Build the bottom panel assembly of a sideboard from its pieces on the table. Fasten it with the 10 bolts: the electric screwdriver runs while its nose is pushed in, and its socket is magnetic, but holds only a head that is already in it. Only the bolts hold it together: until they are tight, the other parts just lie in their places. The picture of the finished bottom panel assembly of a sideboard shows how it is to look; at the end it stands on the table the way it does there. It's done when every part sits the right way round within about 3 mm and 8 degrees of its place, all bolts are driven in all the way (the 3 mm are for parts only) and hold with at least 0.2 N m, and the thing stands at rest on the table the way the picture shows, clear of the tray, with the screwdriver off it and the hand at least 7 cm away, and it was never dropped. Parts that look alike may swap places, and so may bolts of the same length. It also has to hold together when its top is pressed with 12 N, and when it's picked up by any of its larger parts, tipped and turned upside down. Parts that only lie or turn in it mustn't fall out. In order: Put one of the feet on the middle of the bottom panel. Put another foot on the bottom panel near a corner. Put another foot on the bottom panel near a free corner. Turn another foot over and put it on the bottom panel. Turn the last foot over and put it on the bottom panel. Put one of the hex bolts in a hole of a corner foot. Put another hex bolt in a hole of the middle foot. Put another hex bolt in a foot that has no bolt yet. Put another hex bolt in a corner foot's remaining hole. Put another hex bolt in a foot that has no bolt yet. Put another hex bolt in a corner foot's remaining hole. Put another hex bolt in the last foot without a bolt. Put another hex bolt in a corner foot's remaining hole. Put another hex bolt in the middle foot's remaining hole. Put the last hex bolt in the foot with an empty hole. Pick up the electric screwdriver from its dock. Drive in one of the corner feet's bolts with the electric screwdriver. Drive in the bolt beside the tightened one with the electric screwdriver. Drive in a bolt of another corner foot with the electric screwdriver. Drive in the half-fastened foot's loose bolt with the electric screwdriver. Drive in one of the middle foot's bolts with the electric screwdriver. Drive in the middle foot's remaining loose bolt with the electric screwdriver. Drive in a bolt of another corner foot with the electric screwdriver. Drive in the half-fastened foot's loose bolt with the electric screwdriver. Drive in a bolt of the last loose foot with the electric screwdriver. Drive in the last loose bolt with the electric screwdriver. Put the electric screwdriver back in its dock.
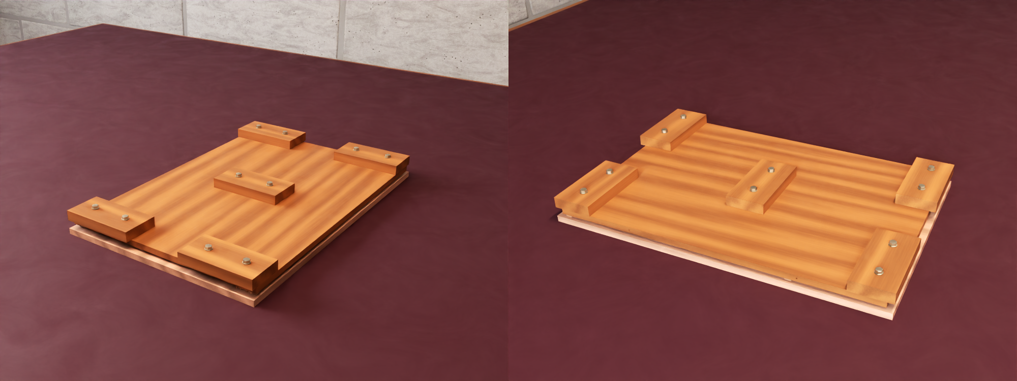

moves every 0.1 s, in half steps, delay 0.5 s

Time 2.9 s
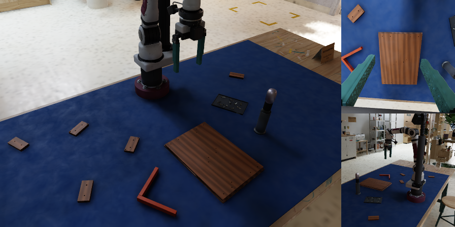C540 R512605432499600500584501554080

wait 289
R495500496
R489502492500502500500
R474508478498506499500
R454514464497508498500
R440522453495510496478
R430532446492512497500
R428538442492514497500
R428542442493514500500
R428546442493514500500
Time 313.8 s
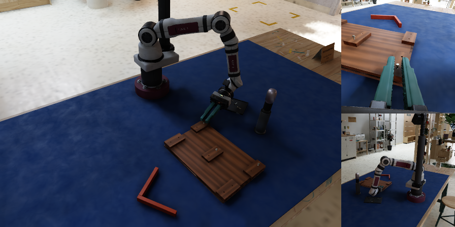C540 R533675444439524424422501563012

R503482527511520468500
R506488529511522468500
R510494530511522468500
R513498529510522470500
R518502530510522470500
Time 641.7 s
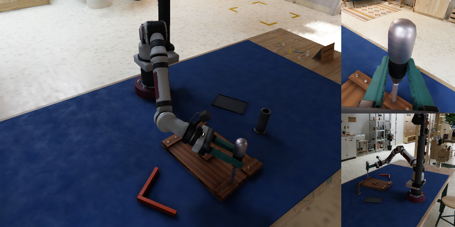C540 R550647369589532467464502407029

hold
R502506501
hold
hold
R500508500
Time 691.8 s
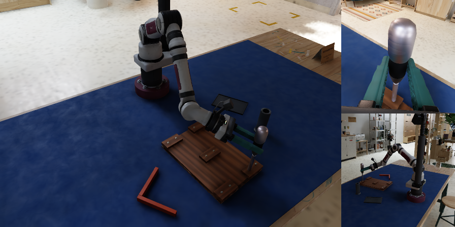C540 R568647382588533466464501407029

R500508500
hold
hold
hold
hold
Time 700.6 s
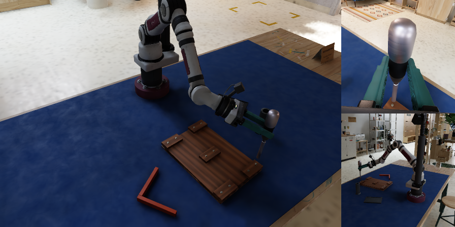C540 R576638388588533466464499407029

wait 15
R500508500
R498520499
R498528499501500498500
R498528499
R498522499
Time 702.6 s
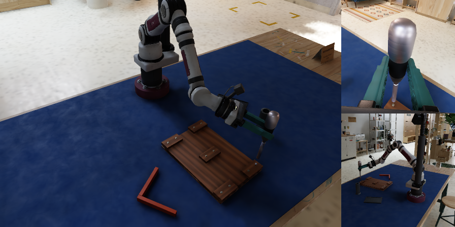C540 R576638388588533466464500407029

R498514499
R500508500
R500506500
R500506500
R500506500
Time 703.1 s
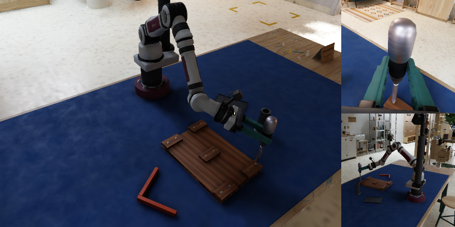C540 R576644388588533467464501407029

R499510502
R499512502500500500500
hold
hold
hold
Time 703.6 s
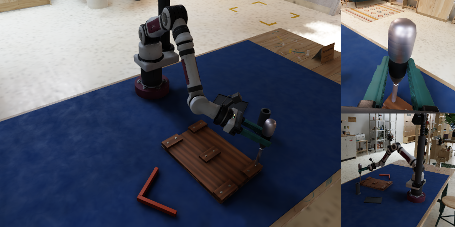C540 R576646388589532467464501407029

hold
hold
hold
R500506500
R500508500
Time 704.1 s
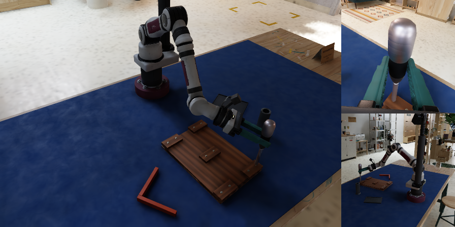C540 R576646388589532466464501407029

hold
hold
R502506501
hold
hold
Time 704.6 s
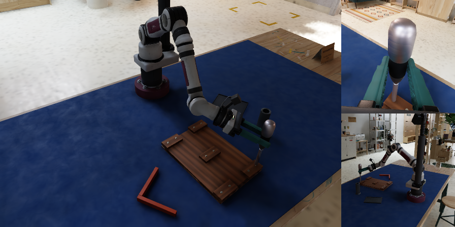C540 R576647388589532467464501407029

hold
hold
hold
hold
R500506500
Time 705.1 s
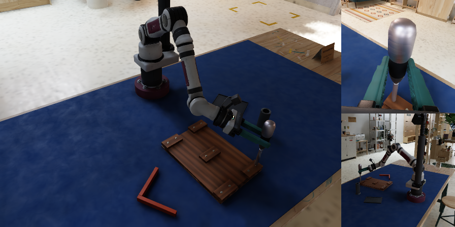C540 R576647388589532467464501407029

hold
hold
R502506501
hold
hold
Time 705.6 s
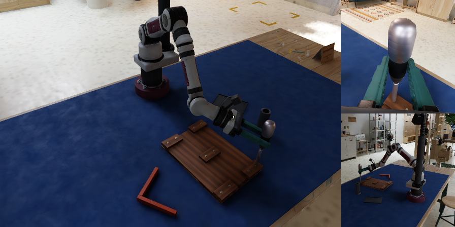C540 R576647388589532467464501407029

R500506500
hold
R500508500
hold
hold
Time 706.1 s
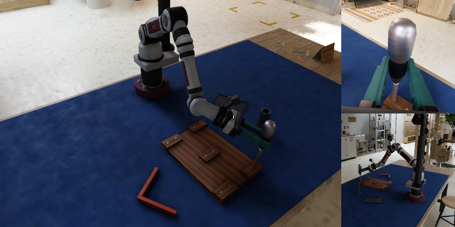C540 R576647388589532467464501407029

hold
hold
hold
hold
hold
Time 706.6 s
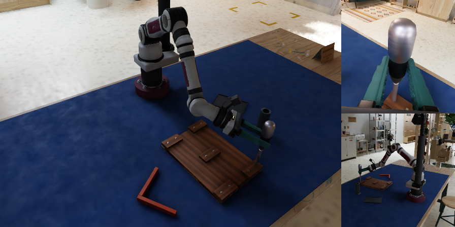C540 R576648388589532467464501407029

hold
hold
R502508501
hold
hold
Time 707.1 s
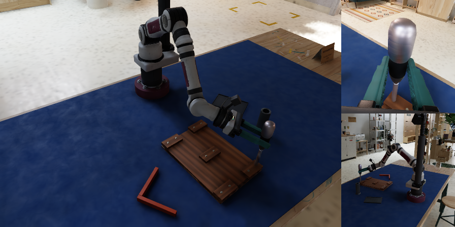C540 R576648388589532467464501407029

R500506500
hold
hold
hold
hold
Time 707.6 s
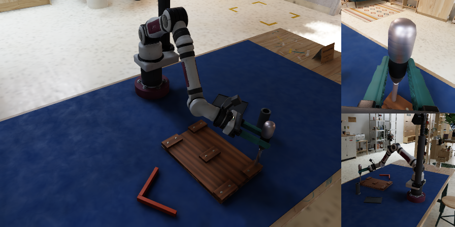C540 R576648388589532467464501407029

R502508501
hold
hold
hold
hold
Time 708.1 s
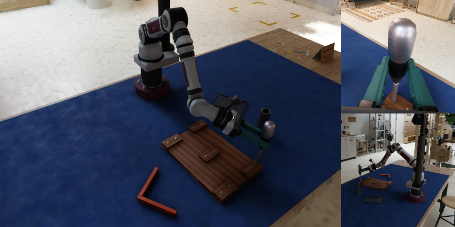C540 R576648388589532467464501407029

hold
hold
hold
hold
R500508500
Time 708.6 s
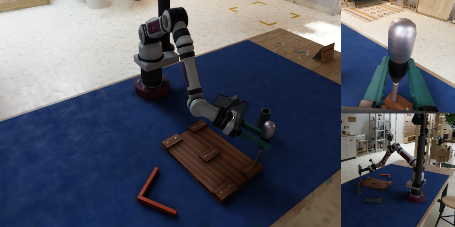C540 R576648388589532467464501407029

hold
hold
hold
hold
hold
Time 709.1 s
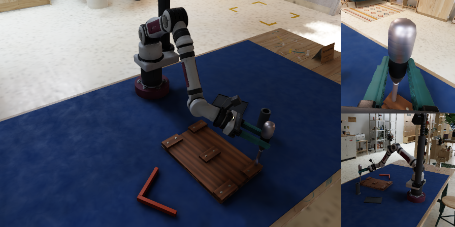C540 R576648388589532467464501407029

hold
hold
hold
hold
hold
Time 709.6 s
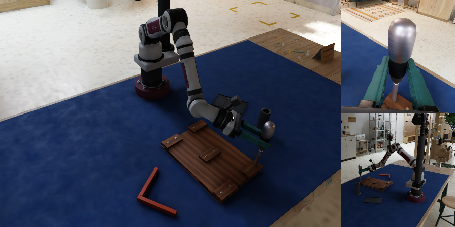C540 R576648388589532467465501406029

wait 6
R500506497504500498500
R497504490510500497500
R494500481518500493500
R490498473524502491500
R488502469531502488500
R486506465532502486500
R486508465531502488500
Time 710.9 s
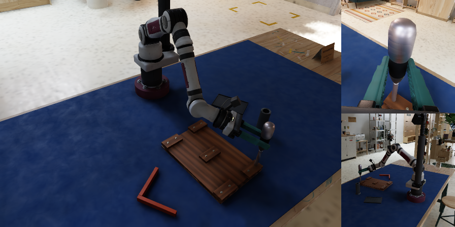C540 R576648388589532467464502407029

R488508466528502488500
R490500473522502491500
R493490482514502495500
R496474492504502498500
R496462499492500501500
